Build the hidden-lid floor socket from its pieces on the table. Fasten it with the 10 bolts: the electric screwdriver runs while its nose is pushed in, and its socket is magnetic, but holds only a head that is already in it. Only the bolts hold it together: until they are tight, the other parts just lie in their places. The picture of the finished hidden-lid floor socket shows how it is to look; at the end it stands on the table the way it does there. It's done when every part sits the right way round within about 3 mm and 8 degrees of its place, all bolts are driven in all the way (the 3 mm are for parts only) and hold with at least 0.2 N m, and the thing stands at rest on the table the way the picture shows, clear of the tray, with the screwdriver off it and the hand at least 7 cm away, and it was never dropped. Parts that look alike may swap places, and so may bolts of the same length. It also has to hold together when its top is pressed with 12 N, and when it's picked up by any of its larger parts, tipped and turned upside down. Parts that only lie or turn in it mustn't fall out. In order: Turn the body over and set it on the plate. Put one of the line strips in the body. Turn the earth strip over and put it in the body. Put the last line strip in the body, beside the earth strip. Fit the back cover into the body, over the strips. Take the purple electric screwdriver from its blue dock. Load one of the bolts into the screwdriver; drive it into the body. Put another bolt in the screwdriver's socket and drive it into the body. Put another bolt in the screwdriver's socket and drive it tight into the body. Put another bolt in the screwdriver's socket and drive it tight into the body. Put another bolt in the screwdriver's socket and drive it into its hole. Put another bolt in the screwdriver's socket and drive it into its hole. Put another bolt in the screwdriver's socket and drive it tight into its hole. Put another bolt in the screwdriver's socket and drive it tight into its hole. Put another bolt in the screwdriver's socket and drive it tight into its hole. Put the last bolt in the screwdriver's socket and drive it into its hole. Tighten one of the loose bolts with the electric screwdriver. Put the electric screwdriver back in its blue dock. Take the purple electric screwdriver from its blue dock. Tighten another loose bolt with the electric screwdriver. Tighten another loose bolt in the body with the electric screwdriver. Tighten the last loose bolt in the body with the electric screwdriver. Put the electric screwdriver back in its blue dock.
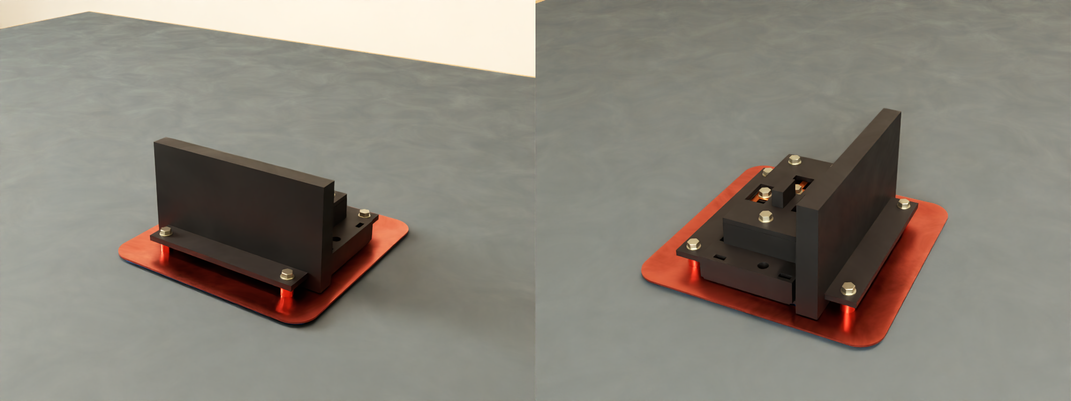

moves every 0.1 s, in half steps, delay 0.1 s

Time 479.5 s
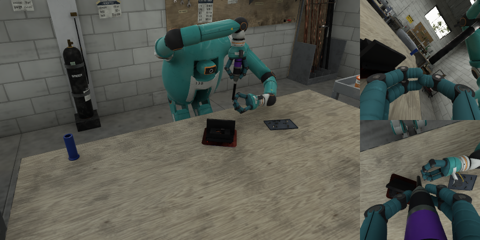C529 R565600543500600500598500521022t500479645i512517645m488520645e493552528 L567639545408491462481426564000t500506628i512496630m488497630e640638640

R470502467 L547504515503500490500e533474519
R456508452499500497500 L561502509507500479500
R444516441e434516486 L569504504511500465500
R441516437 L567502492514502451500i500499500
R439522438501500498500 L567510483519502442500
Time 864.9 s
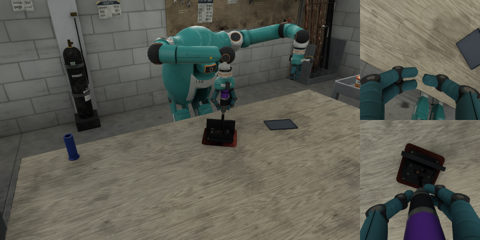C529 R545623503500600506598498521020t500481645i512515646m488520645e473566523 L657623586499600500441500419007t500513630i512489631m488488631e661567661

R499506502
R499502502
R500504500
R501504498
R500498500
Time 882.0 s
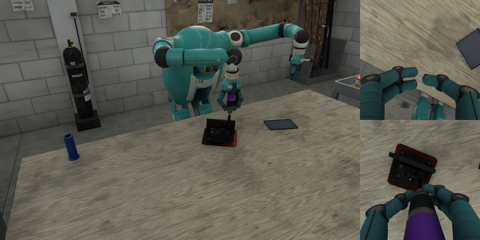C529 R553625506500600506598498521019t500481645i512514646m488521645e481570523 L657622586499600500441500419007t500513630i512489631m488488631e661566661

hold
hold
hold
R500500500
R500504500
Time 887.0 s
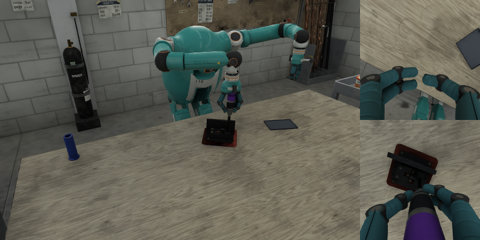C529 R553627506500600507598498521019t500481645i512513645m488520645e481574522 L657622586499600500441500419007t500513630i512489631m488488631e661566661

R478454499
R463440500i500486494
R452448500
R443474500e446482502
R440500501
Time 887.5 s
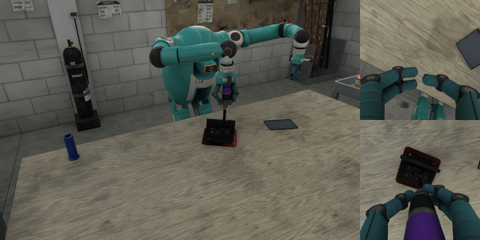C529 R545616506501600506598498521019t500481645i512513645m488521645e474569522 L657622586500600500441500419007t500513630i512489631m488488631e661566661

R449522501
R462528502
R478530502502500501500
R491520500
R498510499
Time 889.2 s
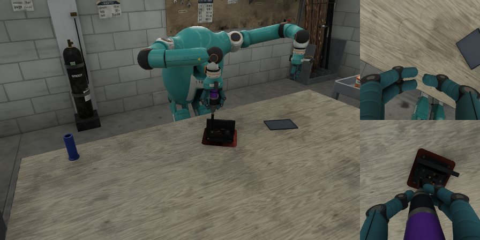C529 R533623505500600507598498521019t500481645i512513646m488521645e462571523 L657622586499600500441500419007t500513630i512489631m488488631e661567661

R503504499
R503502499
R503502499
R502502501
R502504501
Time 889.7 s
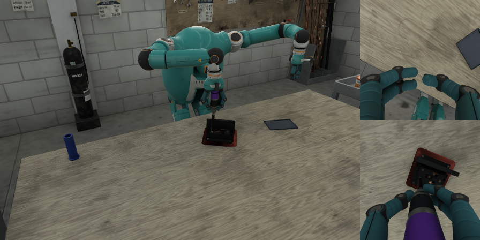C529 R534624505500600507598498521019t500481645i512513646m488521645e462572523 L657622586499600500441500419007t500513630i512489631m488488631e661567661

R502504501
R502506501
R500506500
R500498500
hold
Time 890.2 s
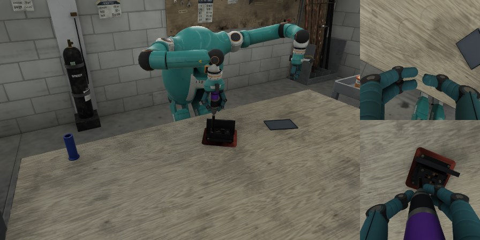C529 R534625505500600506598498521019t500481645i512513645m488521645e462573523 L657622586500600500441500419007t500513630i512489631m488488631e661567661

hold
hold
hold
hold
hold
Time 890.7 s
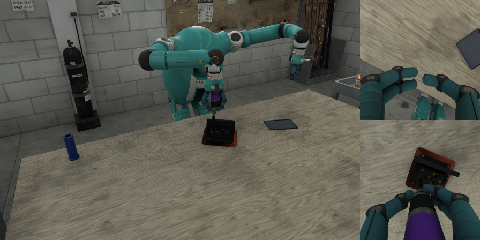C529 R534625505500600507598498521019t500481645i512513646m488521645e463573523 L657622586499600500441500419007t500513630i512489631m488488631e661567661

R500500500
R500506500i500487494
R500512500
R500514500
hold
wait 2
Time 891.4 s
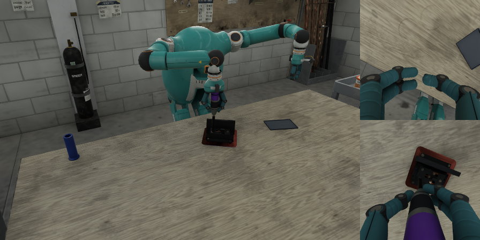C529 R534626505500600506598498521019t500481645i512513645m488521645e463573523 L657623586499600500441500419007t500513630i512489631m488488631e661567661

hold
hold
Re500524500
R502512501
hold
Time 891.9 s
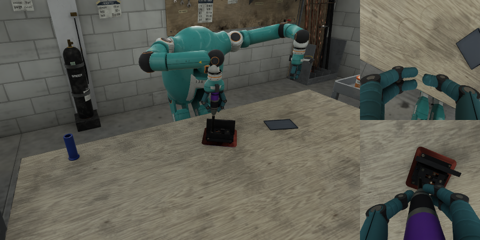C529 R534626505500600506598499521019t500481645i512513645m488521645e463575523 L657622586500600500441500419007t500513630i512489631m488488631e661566661

hold
hold
R500512500
hold
hold
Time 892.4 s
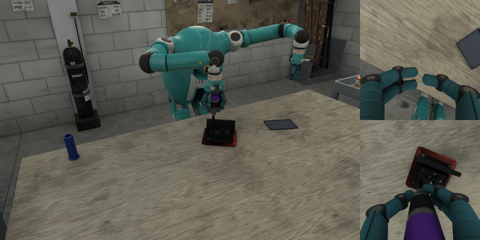C529 R534626505500600506598499521019t500481645i512513645m488521645e463576523 L657623586499600500441500419007t500513630i512489631m488488631e661567661

hold
hold
hold
R503514499i500488495
hold
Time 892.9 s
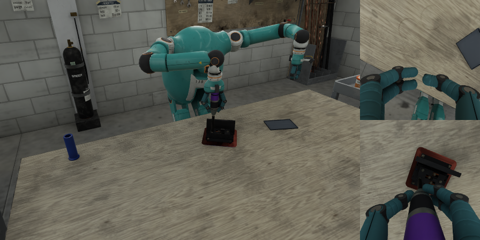C529 R534626505500600507598499521018t500481645i512512645m488521645e463576523 L657622586499600500441500419007t500513630i512489631m488488631e661567661

hold
hold
Ri500489495
hold
hold
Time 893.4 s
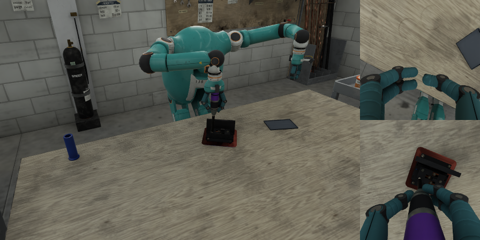C529 R534626505500600507598499521018t500481645i512512645m488521645e463576523 L657622586500600500441500419007t500513630i512489631m488488631e661567661

hold
R500514500
hold
hold
hold
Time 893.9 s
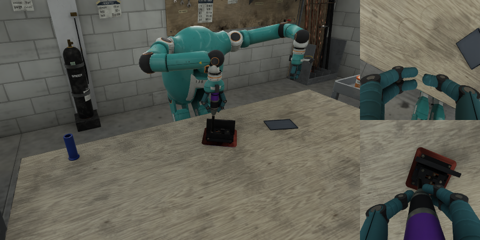C529 R534626505500600507598499521018t500481645i512512645m488521645e463576523 L657622586500600500441500419007t500513630i512489631m488488631e661567661

hold
Rm500470484
hold
hold
hold
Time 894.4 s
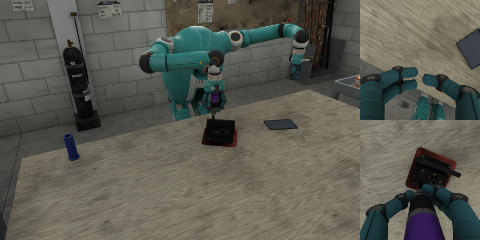C529 R534626505500600507598499521018t500481645i512512645m488521645e463576523 L657622586500600500441500419007t500513630i512489631m488488631e661567661

hold
hold
hold
hold
Ri500491496
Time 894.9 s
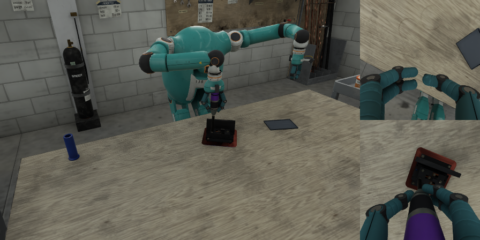C529 R534626505500600507598499521018t500481645i512512645m488521645e463576523 L657622586500600500441500419007t500513630i512489631m488488631e661567661

hold
hold
hold
hold
hold
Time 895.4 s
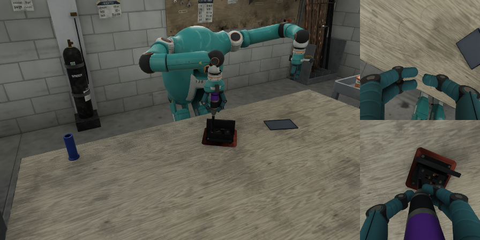C529 R534626505500600507598499521018t500481645i512511645m488521645e463576523 L657622586500600500441500419007t500513630i512489631m488488631e661567661

hold
hold
hold
hold
hold
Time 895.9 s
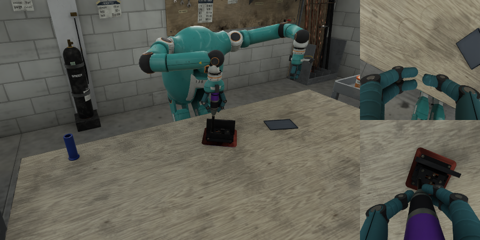C529 R534626505500600507598499521018t500481645i512511645m488521645e463576523 L657622586500600500441500419007t500513630i512489631m488488631e661567661

hold
hold
hold
hold
hold
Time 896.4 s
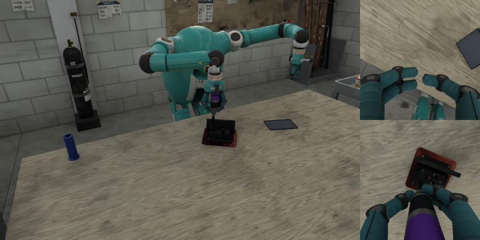C529 R534626505500600507598499521018t500481645i512511645m488521645e463576523 L657622586500600500441500419007t500513630i512489631m488488631e661567661

Ri500492497
hold
hold
hold
hold
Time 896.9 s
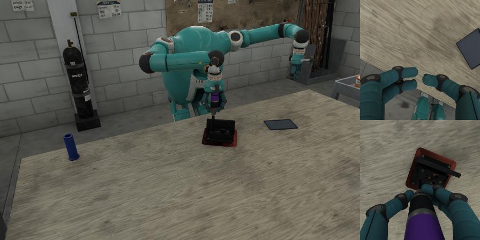C529 R534626505500600507598499521018t500481645i512511645m488521645e463576523 L657622586500600500441500419007t500513630i512489631m488488631e661567661

Ri500493497m500469484
hold
hold
hold
hold
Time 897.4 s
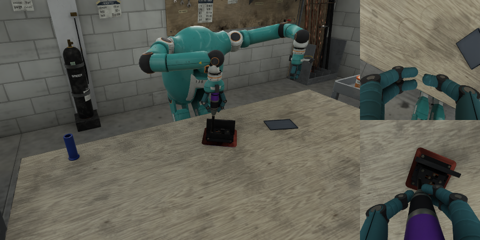C529 R534626505500600507598499521018t500481645i512511645m488521645e463576523 L657622586500600500441500419007t500513630i512489631m488488631e661567661

hold
hold
hold
hold
hold
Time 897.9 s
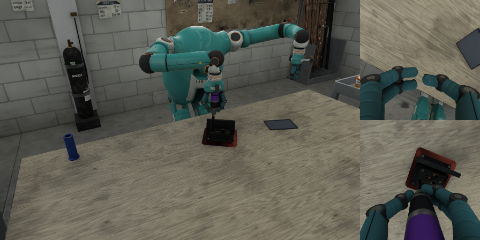C529 R534626505500600507598499521017t500481645i512510645m488521645e463576523 L657622586500600500441500419007t500513630i512489631m488488631e661567661

R502514497
R504516498
R504516498i500494497
Rt500529484i500485491m500476491
R500514500
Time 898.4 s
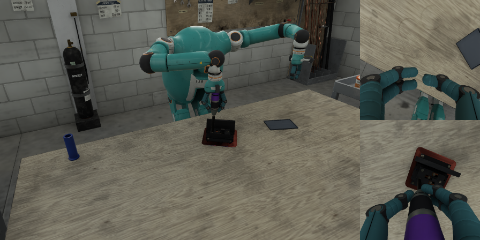C529 R534626505500600507598499521017t500481645i512510645m488521645e464576523 L657622586500600500441500419007t500513630i512489631m488488631e661567661

R501514503i500486492
Ri500487493
Rm500475490
R500512500
R497514501
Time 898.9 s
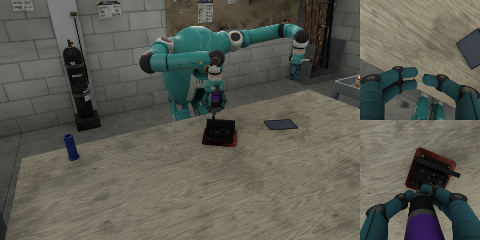C529 R534626506500600507598499521017t500481645i512509644m488521646e463576523 L657622586499600500441500419007t500513630i512489631m488488631e661567661

hold
Ri500488493
R499512497
R498514496
hold
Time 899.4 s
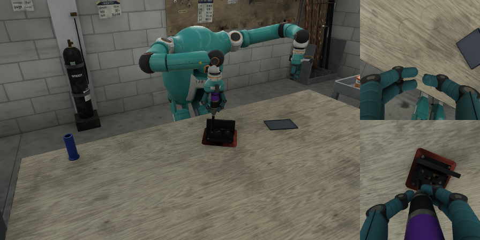C529 R534626506500600507598499521017t500481645i512509644m488521646e463576523 L657622586499600500441500419007t500513630i512489631m488488631e661567661

Ri500488494
R499514497
R500512496m500474489
R499514493
R500514496
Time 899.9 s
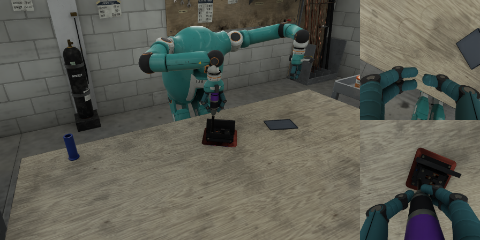C529 R534626505500600507598498521017t500482645i512509644m488521646e463576523 L657622586500600500441500419007t500513630i512489631m488488631e661567661

hold
R504514498i500489494
hold
hold
R503514499i500489495
